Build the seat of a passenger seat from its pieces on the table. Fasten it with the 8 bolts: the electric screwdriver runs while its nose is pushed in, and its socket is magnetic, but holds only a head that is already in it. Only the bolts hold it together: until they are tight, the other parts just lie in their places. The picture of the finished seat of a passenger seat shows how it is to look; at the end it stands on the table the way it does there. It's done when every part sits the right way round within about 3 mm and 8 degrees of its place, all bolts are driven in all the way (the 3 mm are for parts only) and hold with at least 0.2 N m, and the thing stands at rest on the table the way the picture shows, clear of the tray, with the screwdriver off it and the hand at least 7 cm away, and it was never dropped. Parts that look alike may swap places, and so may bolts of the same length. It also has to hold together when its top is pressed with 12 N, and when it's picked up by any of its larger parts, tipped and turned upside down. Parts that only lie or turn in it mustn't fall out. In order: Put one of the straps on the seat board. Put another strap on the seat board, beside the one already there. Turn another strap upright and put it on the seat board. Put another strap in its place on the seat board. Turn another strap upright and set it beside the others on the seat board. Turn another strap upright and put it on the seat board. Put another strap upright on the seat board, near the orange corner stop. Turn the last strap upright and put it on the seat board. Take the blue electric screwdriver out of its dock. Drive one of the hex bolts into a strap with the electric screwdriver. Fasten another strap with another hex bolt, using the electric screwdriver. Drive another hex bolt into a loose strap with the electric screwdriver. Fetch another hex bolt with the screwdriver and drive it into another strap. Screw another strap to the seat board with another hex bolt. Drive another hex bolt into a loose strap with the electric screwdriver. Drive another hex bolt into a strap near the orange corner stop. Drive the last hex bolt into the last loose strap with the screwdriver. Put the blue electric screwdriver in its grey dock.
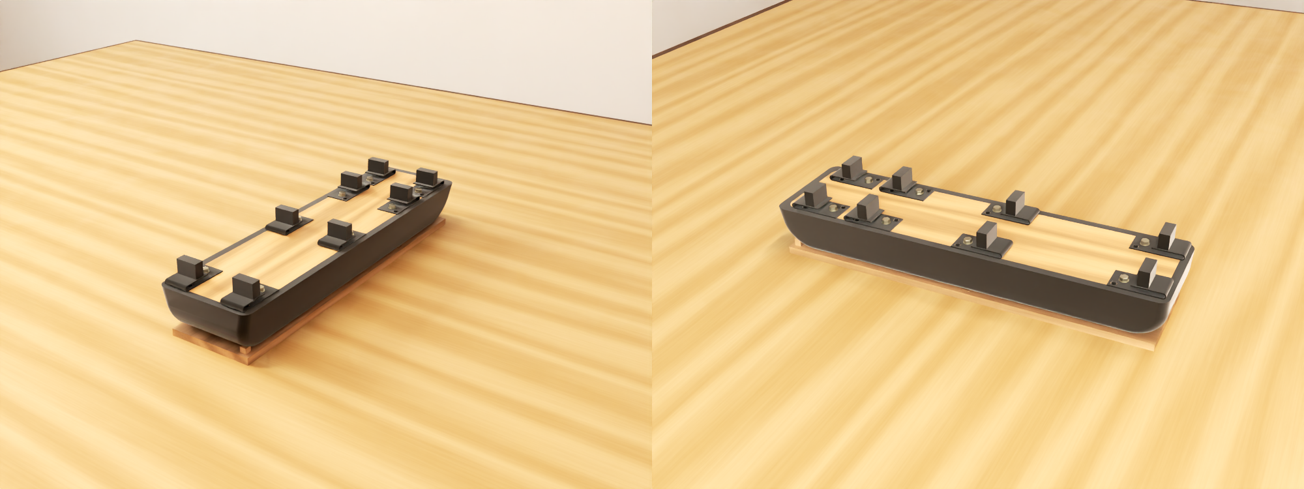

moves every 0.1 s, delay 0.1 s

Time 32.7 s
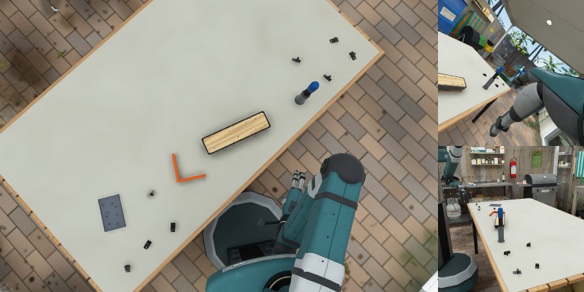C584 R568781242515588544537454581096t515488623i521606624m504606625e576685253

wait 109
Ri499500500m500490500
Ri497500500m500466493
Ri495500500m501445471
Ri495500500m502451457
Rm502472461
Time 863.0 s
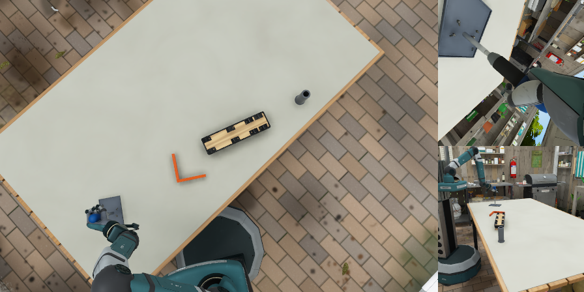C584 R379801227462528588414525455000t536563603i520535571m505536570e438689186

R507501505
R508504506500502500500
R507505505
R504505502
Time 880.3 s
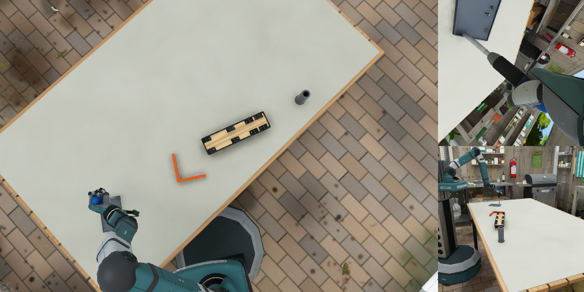C584 R381802243471529592411527464000t536563603i520535571m506536570e441691193

R490495489501494489500
R486498486500492486500
R484499484500491485500
R484500484501490485500
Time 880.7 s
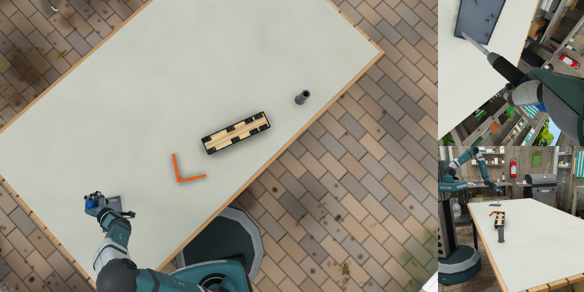C584 R377801239468531590419540457000t536563603i519535571m505536570e442687189

R484500483501490485500i502510487
R484503483500490485500
R483506483500489485500
R483510483500489485500
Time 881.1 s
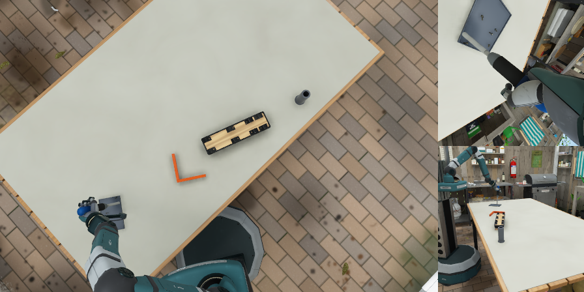C584 R370802233462537585437557447000t536563603i520535571m505536570e441685185

R483511482500488485500
R484511482500488485500
R484511482500488486500
R483511483500488486500
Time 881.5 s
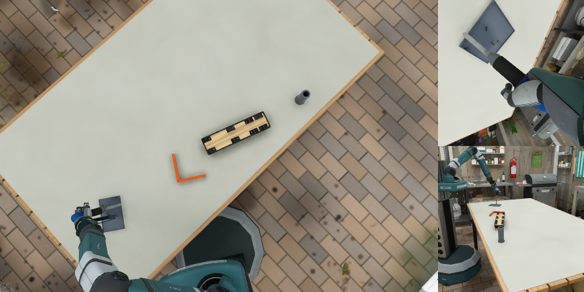C584 R363807226457544579461569440000t536563603i520535571m505536570e437688182

R483511483500488486500
R484511484499488486500
R484513484499488486500
R483516484499487487500
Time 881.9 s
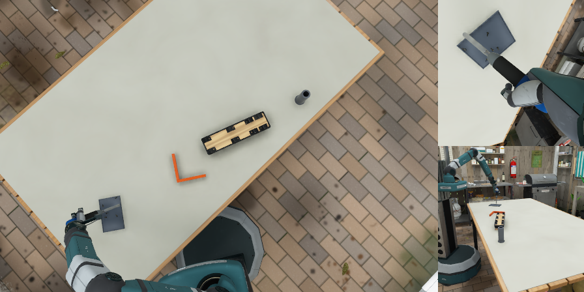C584 R356813219453553571487575435000t536563603i520535571m505536570e432693180

R483519484499487487500
R484521484499487487500
R485522484499487487500
R486521484498487487500m501509485
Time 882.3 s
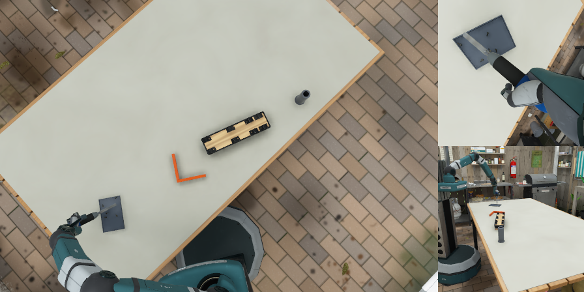C584 R348821213452562561514575435000t536563603i520535571m505536570e426703178

R487521486498487488500
R489517489499490491500
R493511493499494494500
R497504497499497497500i501510486
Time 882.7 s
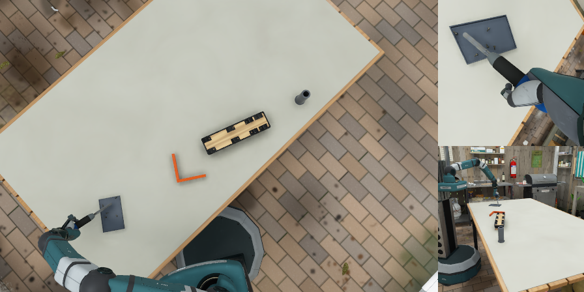C584 R343831206453571552538569439000t536563603i520535571m505536570e420717176

hold
R500499499
hold
hold
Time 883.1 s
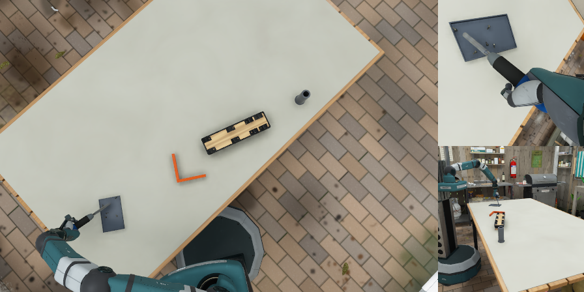C584 R342832205453573550541568439000t536563603i519535571m505536570e419720176

hold
hold
hold
Ri502510486
hold
hold
Rm501509484
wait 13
Ri501510486m500509484
hold
hold
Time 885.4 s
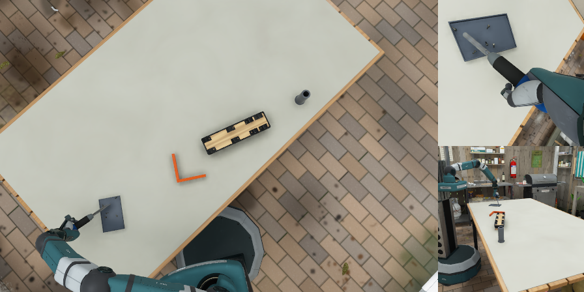C584 R341832205453573550541568439000t536563603i520535571m506536570e419720176

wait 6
Ri502510486
Rm501509484
hold
hold
hold
hold
hold
R502499502500500499500
R504499507500501499500
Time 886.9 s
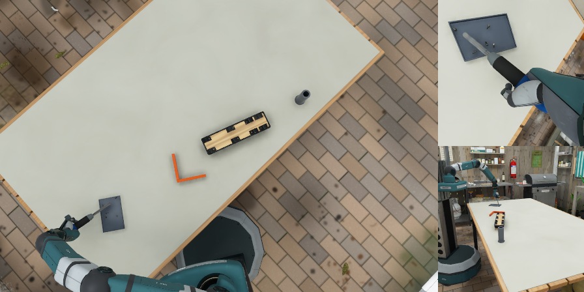C584 R342832205453573550541568439000t536563603i520535571m505536570e419720176

R506500511500502499500
R506504513500502499500
R506507512500502499500
R504507508
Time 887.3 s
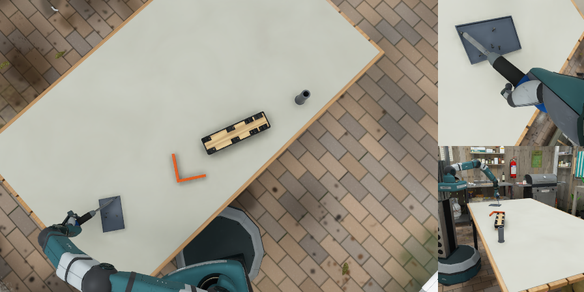C584 R344834210455573551540568438000t536563603i520535571m505536570e420720178

R503505504
R504502503
R504501503
R503501503499501498500
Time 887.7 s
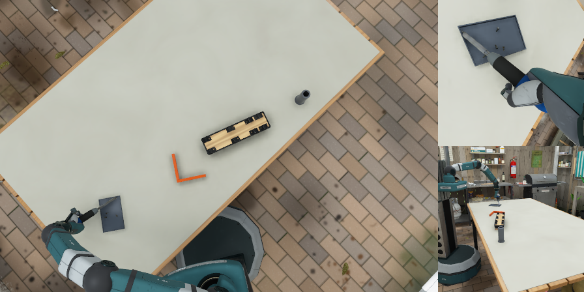C584 R345836212455573552539568438000t536563603i520535571m505536570e420722179

R502503503499501496500
R501506503498500494500
R500507502498500494500
R499506502498500494500
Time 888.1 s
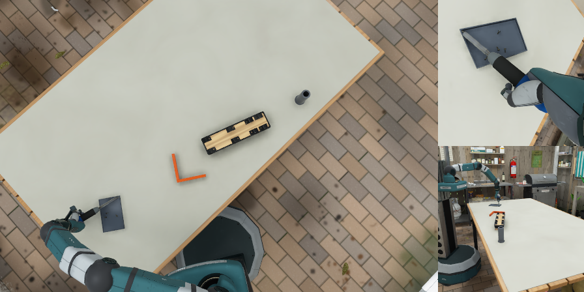C584 R346838213461577551543564436000t536563603i520535571m505536570e419726180

R499505502498500494500
R499504501499500496500i501510486
R500503501499500497500
R502502501
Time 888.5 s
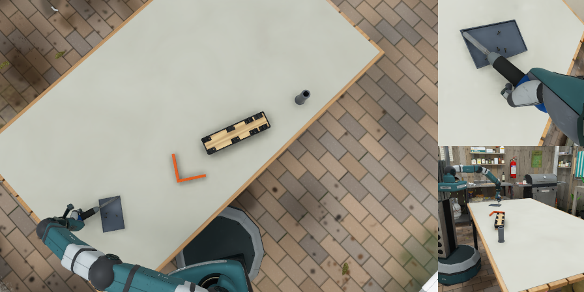C584 R345840214466580549546560434000t536563603i520535571m505536570e419734181

R504501503
R505502503
R505503504
R505503504
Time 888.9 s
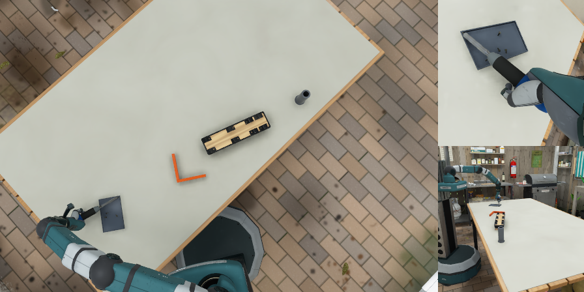C584 R346841214468581549547559434000t536563603i519535571m505536570e419736181

R505503504
hold
R504502503i502510486
R503502503
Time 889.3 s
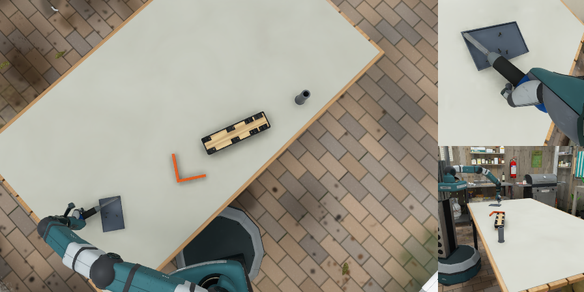C584 R347842215468581549547558433000t536563603i519535571m505536570e419736182

hold
hold
R502501502
R500499501
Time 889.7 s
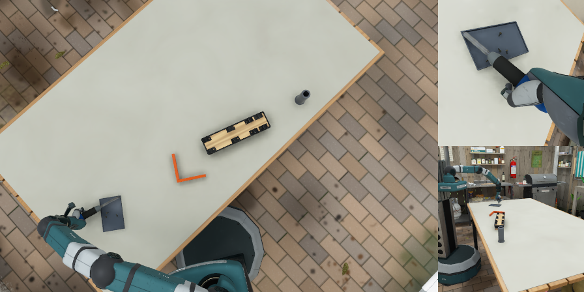C584 R347842215469581549547558433000t536563603i520535571m505536570e419736182

R499498500
R498498498
R498497497
R497496497
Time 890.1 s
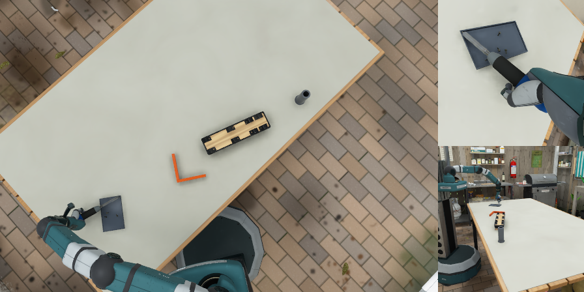C584 R346841215468581549547559434000t536563603i520535571m505536570e419736181

R497495498501499501500
R497492497501500502500
R497487495501501504500
R495483491502502506500
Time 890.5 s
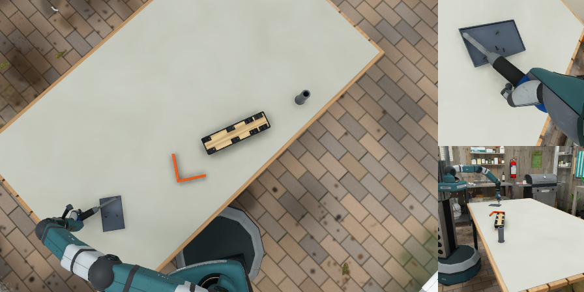C584 R345839213465580550545561434000t536563603i520535571m505536570e418734181

R493482489502502507500
R494485490501502506500
R496490493501502504500
hold
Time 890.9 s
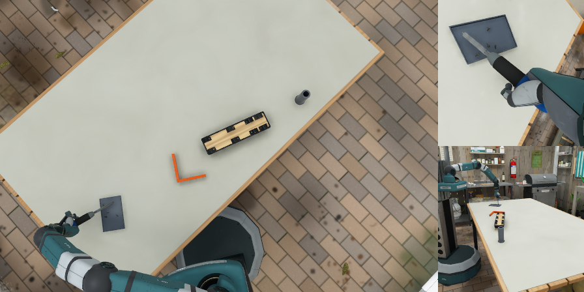C584 R342832209459574553537566435000t536563603i520535571m505536570e419724178

hold
hold
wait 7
Ri501510486
hold
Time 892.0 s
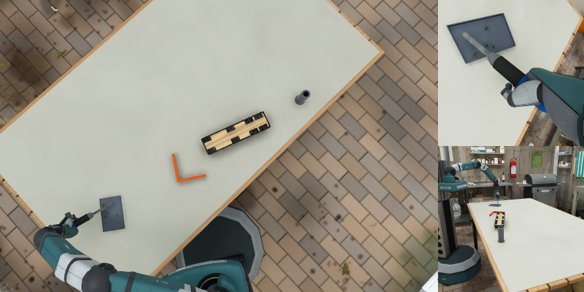C584 R341832209459574553536567435000t536563603i520535571m505536570e419722177

hold
hold
hold
hold
hold
hold
hold
Ri502510486
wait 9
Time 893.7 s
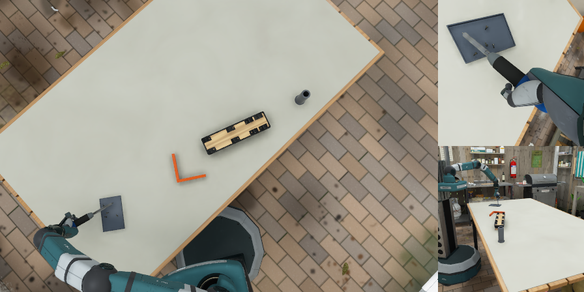C584 R341832209459574553536567435000t536563603i520535571m505536570e419722177

hold
hold
hold
hold
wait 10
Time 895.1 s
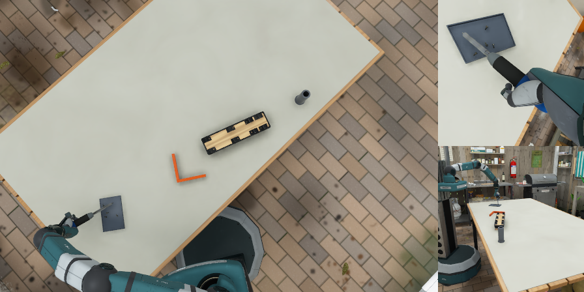C584 R341832209459574553536567435000t536563603i520535571m505536570e419722177

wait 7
Ri501510486
hold
hold
R504497501500501500500
R510495504500503501500
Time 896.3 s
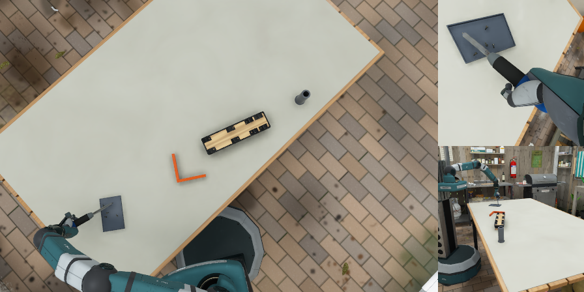C584 R342832209459574553536567435000t536563603i519535571m505536570e419722177

R521491509500505502500
R532487514501507503500
R540484519501509505500
R544484521501511505500i502510486m501509485
